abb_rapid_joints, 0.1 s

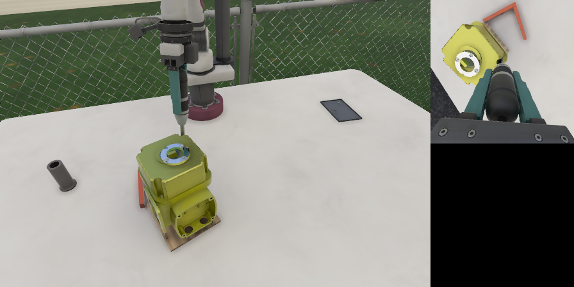R joints 14 11 99 -24 73 -97, 379 -107 268, 12 -8 -99, -89 43 -14, 35. Camera 866 -125 561, -74 15 -65, 22 97 -4
MoveAbsJ [13.6,11.1,99.5,-24.2,72.5,-96.9], vmax, fine, tool0;
g_MoveTo 35.1;

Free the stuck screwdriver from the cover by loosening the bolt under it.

MoveAbsJ [13.2,9.4,102.0,-23.8,68.5,-95.1], vmax, fine, tool0;
g_MoveTo 25.2;
